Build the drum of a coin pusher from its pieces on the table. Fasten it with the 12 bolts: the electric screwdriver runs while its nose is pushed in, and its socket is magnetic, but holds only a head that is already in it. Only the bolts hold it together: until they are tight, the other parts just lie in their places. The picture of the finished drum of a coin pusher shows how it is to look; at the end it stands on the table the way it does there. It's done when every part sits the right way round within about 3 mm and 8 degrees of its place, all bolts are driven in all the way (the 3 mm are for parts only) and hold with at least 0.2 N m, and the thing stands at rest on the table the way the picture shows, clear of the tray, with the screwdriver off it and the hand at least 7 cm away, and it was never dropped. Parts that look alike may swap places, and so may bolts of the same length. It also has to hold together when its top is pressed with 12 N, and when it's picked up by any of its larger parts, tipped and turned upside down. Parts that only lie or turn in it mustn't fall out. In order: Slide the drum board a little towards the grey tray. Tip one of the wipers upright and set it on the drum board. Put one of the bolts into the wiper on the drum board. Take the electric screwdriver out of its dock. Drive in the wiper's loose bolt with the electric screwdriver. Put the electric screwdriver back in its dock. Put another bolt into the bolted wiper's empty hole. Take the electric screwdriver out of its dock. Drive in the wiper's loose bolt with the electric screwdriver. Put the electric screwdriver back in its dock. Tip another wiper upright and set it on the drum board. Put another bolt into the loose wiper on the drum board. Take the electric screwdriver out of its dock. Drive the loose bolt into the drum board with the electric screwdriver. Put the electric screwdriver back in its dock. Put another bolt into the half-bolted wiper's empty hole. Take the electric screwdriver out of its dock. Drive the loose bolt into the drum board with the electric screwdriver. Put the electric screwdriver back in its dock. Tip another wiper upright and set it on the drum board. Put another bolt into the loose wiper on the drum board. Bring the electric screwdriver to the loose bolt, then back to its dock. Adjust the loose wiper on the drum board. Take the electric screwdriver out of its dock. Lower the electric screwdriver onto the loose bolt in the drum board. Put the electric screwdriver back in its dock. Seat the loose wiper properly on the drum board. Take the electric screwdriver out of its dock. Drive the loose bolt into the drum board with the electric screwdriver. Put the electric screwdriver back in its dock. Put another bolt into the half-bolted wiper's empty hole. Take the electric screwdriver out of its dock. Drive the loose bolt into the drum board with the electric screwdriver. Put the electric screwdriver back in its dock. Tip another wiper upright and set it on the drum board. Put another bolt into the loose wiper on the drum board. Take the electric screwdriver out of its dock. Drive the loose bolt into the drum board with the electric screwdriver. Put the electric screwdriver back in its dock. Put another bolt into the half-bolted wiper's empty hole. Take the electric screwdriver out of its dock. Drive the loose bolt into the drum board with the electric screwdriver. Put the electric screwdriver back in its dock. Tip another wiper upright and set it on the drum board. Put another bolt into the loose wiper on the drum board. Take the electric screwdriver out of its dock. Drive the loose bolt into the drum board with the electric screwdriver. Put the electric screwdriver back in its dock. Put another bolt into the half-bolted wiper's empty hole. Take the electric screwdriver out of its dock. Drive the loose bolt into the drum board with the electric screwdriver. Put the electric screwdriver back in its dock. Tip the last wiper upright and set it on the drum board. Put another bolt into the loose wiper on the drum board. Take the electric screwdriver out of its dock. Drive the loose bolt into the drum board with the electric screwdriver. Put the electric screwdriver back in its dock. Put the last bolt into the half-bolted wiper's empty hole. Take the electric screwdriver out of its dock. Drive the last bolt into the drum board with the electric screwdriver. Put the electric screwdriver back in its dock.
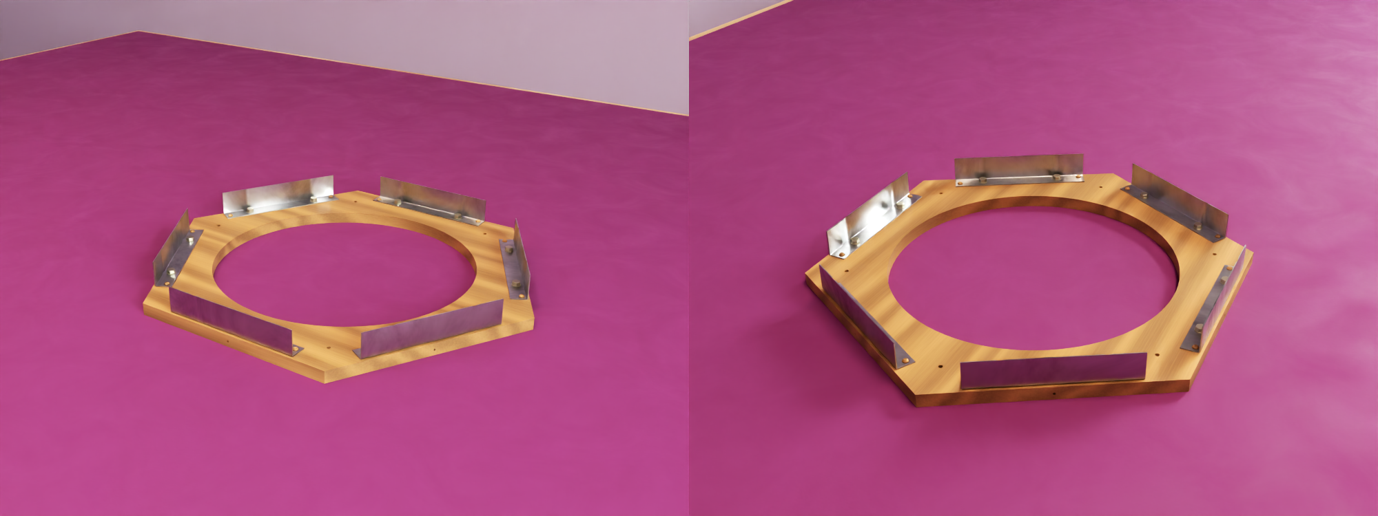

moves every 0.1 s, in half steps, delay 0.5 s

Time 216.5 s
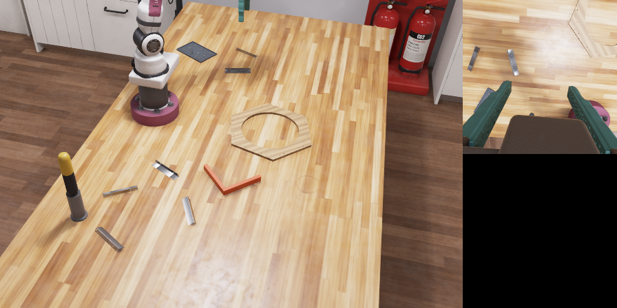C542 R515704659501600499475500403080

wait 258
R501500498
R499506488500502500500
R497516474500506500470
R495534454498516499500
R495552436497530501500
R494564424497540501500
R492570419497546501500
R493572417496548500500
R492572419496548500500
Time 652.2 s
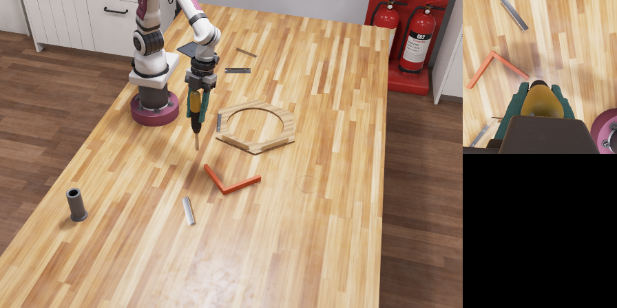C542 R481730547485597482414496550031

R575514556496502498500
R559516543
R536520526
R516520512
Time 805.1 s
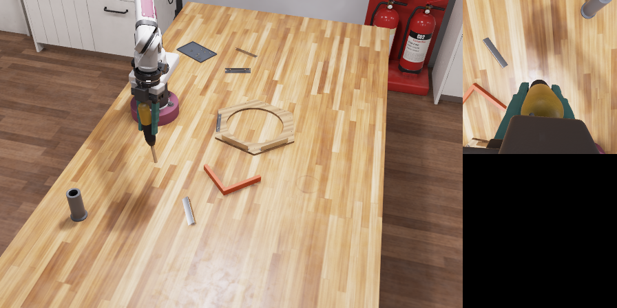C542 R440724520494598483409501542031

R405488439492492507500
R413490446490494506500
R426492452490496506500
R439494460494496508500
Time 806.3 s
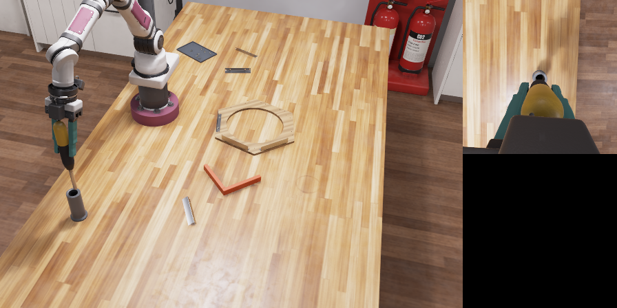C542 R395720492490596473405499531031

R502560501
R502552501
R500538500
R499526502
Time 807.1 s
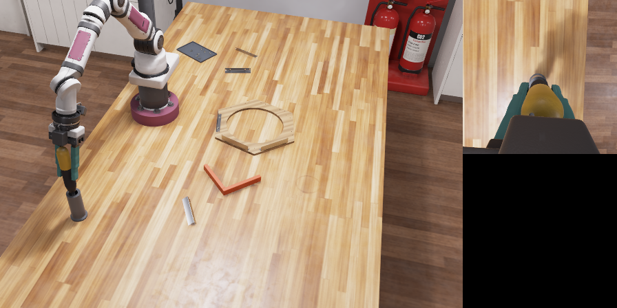C542 R394741492490596472405499531031

hold
hold
hold
hold
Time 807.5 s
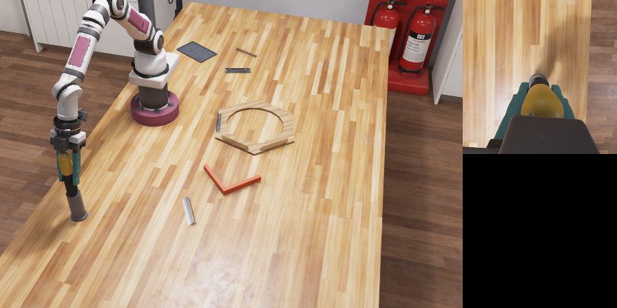C542 R395744492490596472405499531040

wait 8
R502500505
R508498519
R514496540
R520496565
R530494576
R545488568503496499500
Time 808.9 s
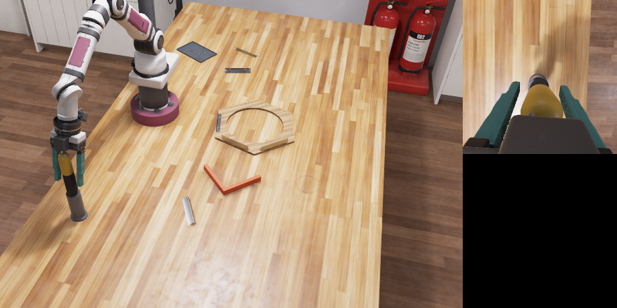C542 R394744492490596472405499531056

R561488558505490498500
R576500554507480499500
R587514554508472497460
R592518554508468497500
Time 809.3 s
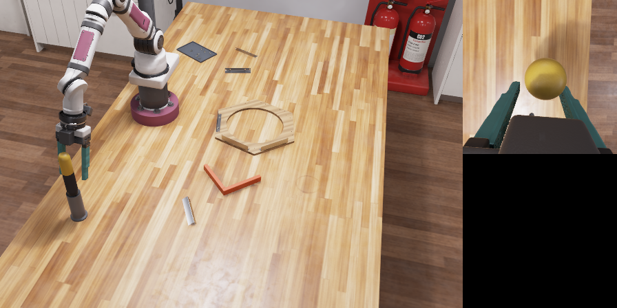C542 R398743502490595472405499531056

R593520555510466498500
R593520555510464498500
R593522557510464498500
R593522555510464498500
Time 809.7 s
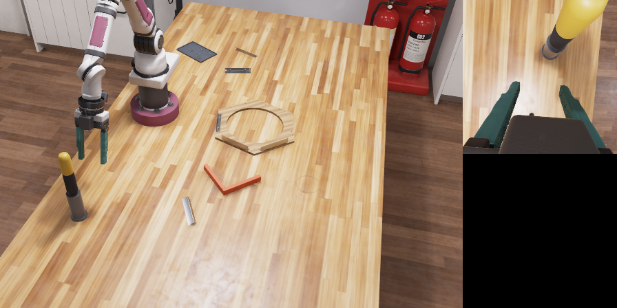C542 R411742513492596473402498522056

R593522555512462499500
R593522555512462499500
R593522555509464500500
R593524555509464500500
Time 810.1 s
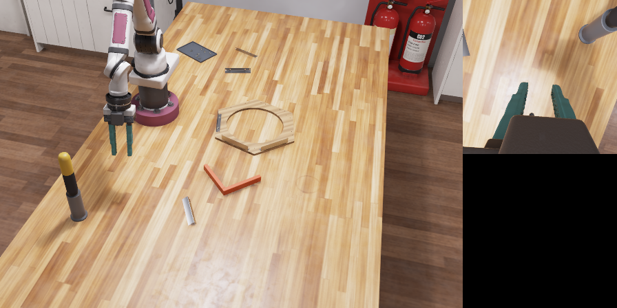C542 R430746525499597477400498498019

R592524554509464500500
R592524554509464500500
R591524556509464500500
R591524556510464502500
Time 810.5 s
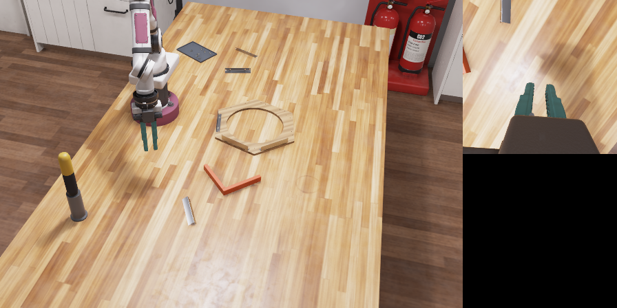C542 R449751536502599484404498473016

R592526554508464502500
R592526554508464502500
R593524557508464502500
R593524557508466502500
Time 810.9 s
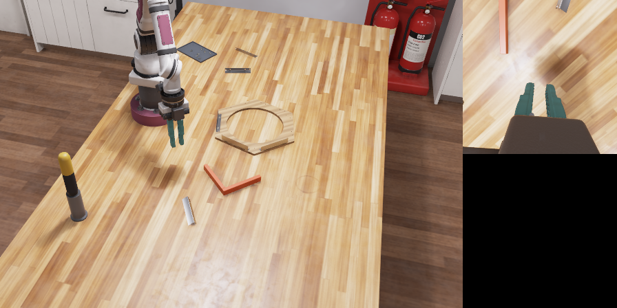C542 R467756546503599490414498450016

R588526553508470502500
R578524546506476501500
R563520536504484500500
R543518527503492499500
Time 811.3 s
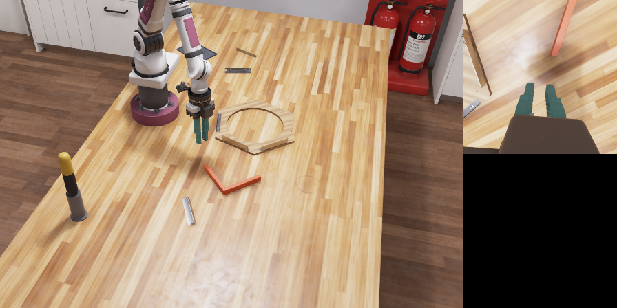C542 R486761557501600495429498430016

R527516517
R514508507
hold
hold
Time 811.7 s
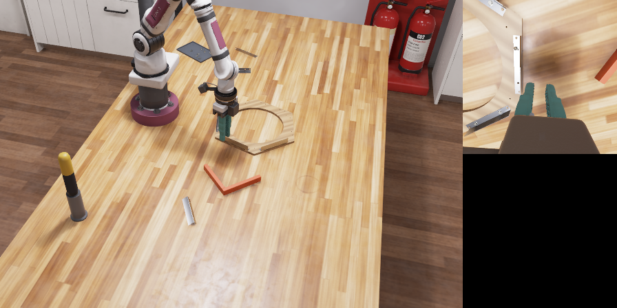C542 R502766567499600499444498417016

hold
hold
hold
hold
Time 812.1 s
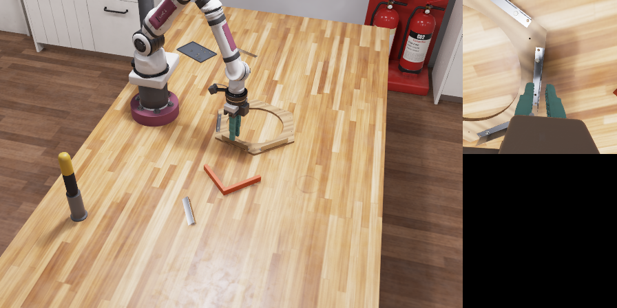C542 R507768570499600499446499416016

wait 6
R500502500
R501514498
R502532496
R502536496
R501522498
R500506500
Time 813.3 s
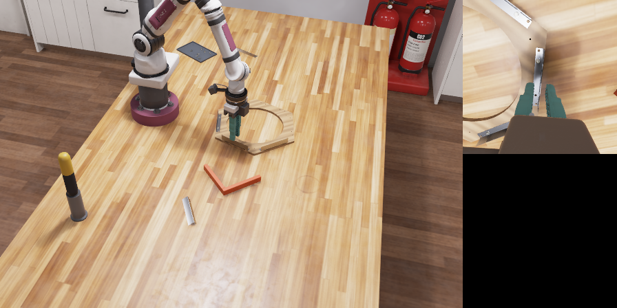C542 R507768570500600500446500416016

hold
hold
hold
hold
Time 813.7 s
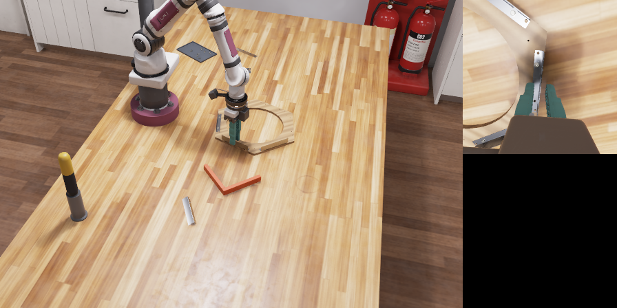C542 R507774570499600500446500416016

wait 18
R500500500500500500484
hold
hold
hold
hold
hold
hold
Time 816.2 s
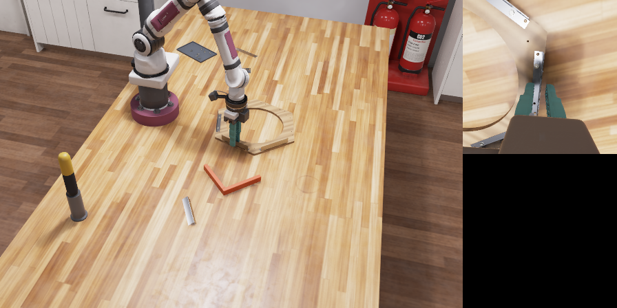C542 R507774570500600500446500416016

hold
hold
hold
hold
hold
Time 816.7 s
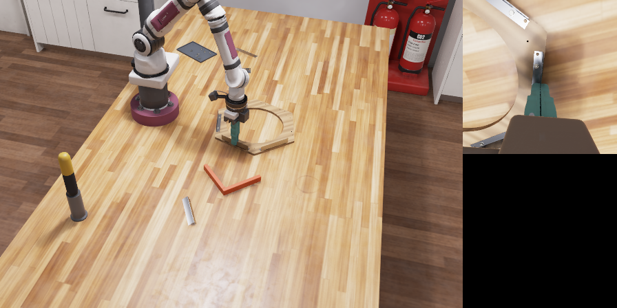C542 R507774570500600500446500416000

hold
hold
hold
hold
hold
R500496500
R500492500
R500492500
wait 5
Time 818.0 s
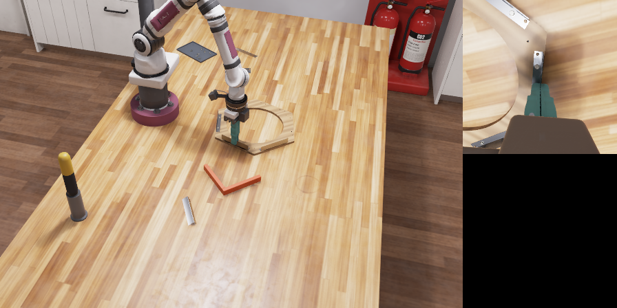C542 R507773569500600500446500416000

hold
hold
hold
R500502500
R500504500
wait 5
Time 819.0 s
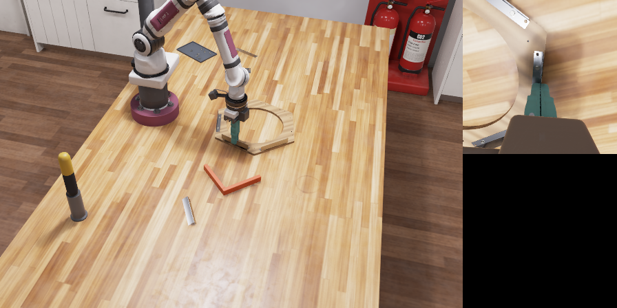C542 R507774570500600500446500416000

hold
hold
hold
hold
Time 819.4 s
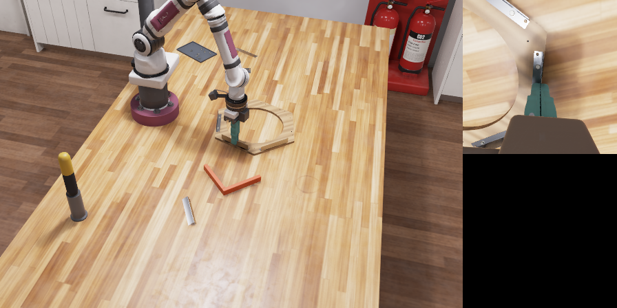C542 R507774570500600500446500416000

R500502500
hold
hold
hold
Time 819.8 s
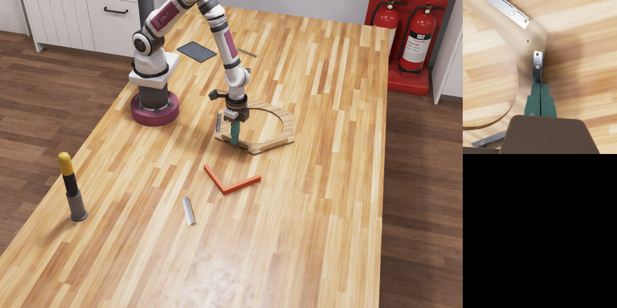C542 R507774570500600500446500416000

hold
hold
hold
hold
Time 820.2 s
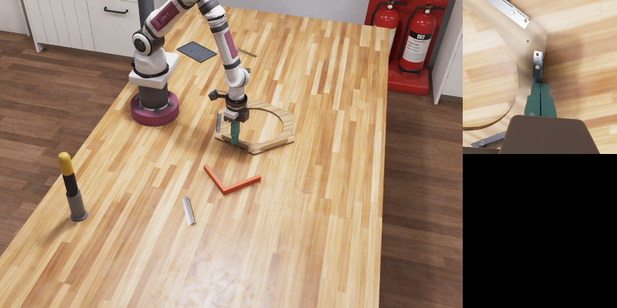C542 R507774570500600500446500416000

hold
hold
R500502500
R500504500
R500504500
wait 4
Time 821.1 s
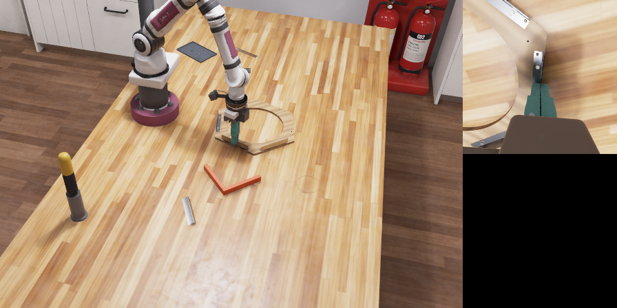C542 R507774570500600500446500416000

hold
hold
hold
hold
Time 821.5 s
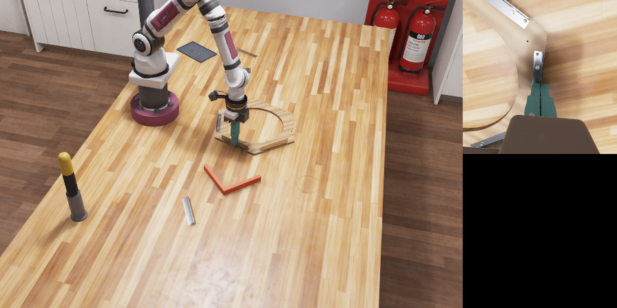C542 R507774570500600500446500416000

hold
hold
hold
hold
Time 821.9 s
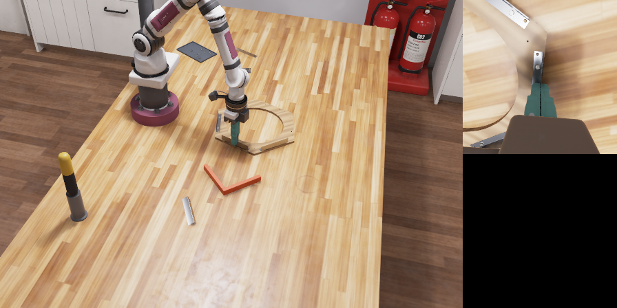C542 R507774570500600500446500416000

hold
hold
hold
hold
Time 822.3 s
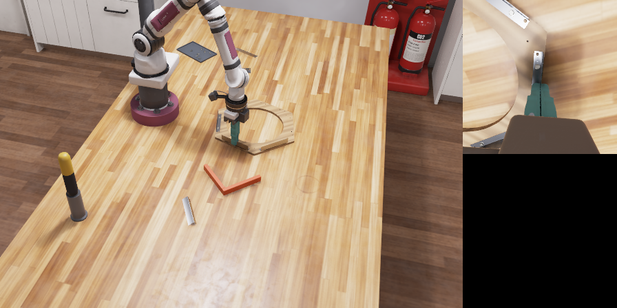C542 R507774570500600500446500416000

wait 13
R500502500500500500514
R500502500500500500512
hold
hold
R500500500500500500516
R500498500
R500496500
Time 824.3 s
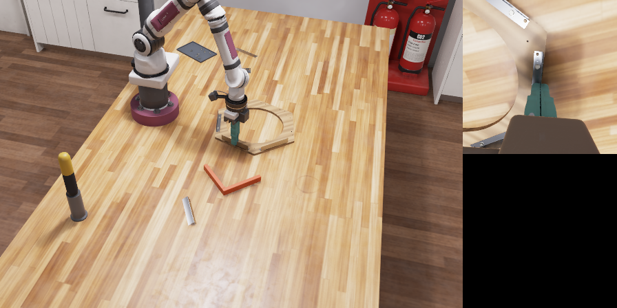C542 R507774570500600500446500416001

R500496500
hold
R500498500
hold
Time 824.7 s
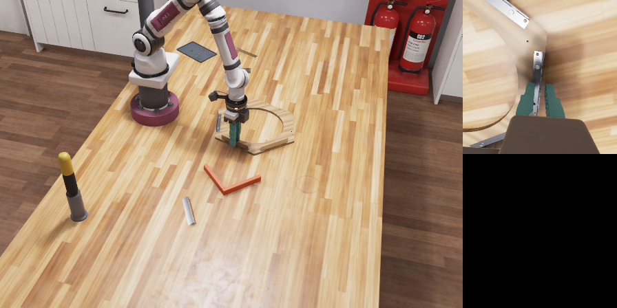C542 R507775570500600500446500416016

hold
hold
hold
hold
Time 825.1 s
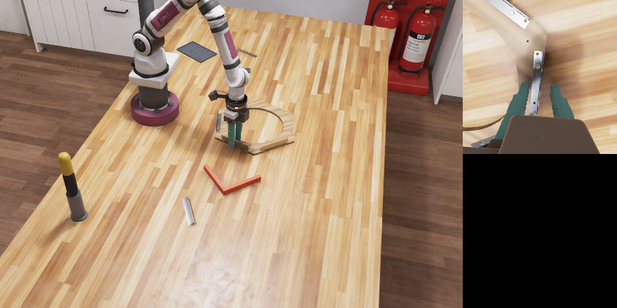C542 R507774570500600500446500416030

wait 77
R500502500
hold
R500502500
R500502500
hold
hold
hold
hold
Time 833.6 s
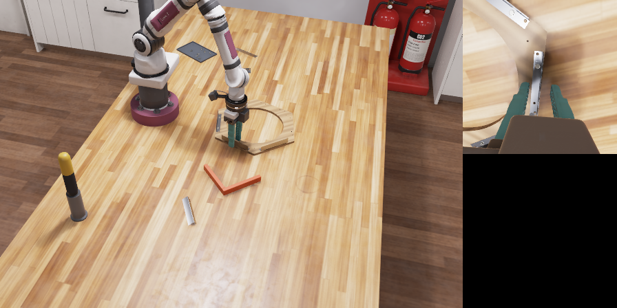C542 R507774570500600500446500416030

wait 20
R500500500500500500470
hold
hold
hold
hold
hold
hold
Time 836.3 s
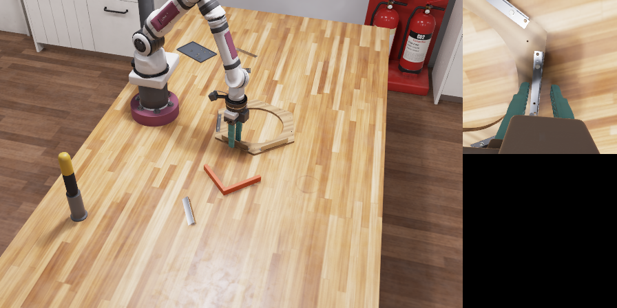C542 R507774570500600500446500416030

hold
hold
hold
hold
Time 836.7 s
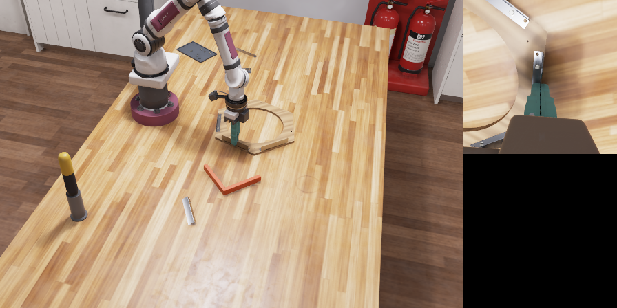C542 R507774570500600500446500416000

hold
hold
hold
hold
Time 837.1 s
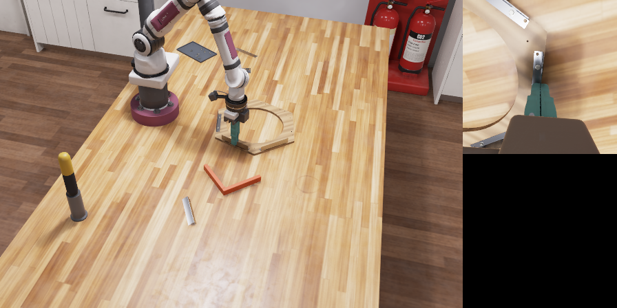C542 R507774570500600500446500416000

hold
hold
R500496500
R500492500
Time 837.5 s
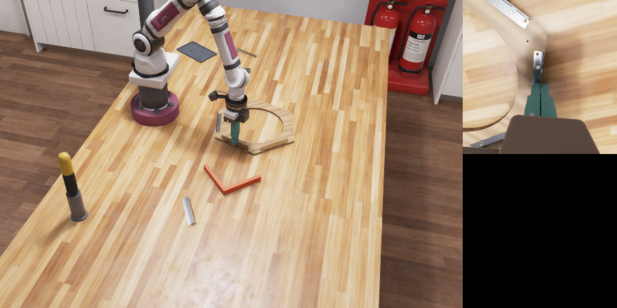C542 R507774570500600500446500416000

hold
R500498500
hold
hold
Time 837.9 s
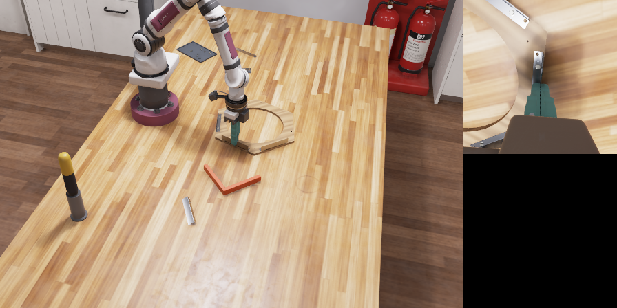C542 R507774570500600500446500416000

hold
hold
hold
hold
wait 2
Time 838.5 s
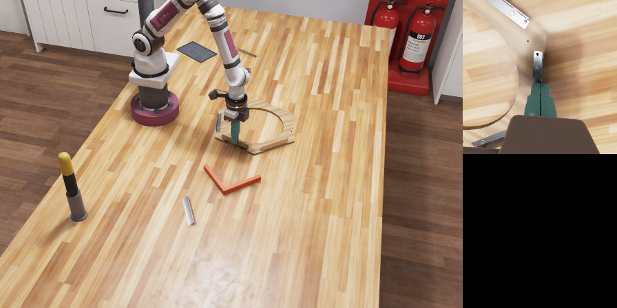C542 R507773570500600500446500416000

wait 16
R500502500
hold
hold
hold
hold
hold
hold
hold
hold
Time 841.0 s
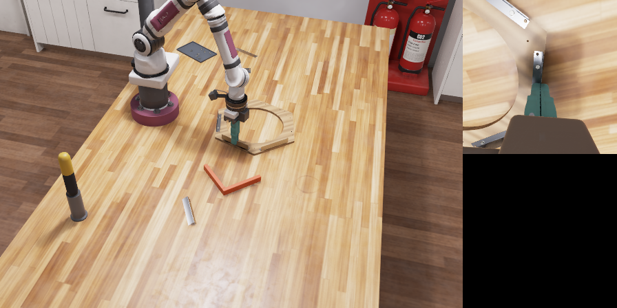C542 R507774570500600500446500416000

hold
hold
hold
hold
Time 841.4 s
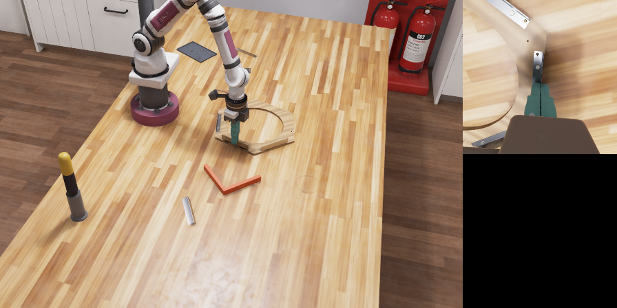C542 R507774570500600500446500416000

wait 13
R500502500
hold
hold
hold
hold
hold
hold
hold
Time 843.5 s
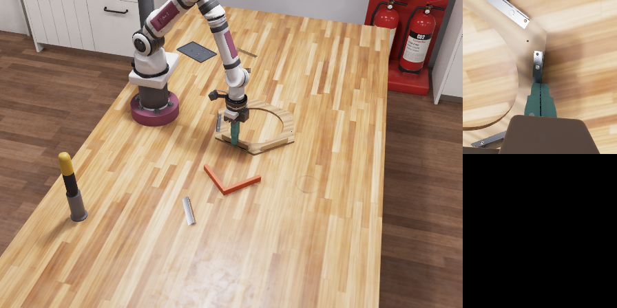C542 R507774570500600500446500416000

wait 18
R500502500
R500504500
R500504500
hold
R500502500
hold
hold
hold
hold
hold
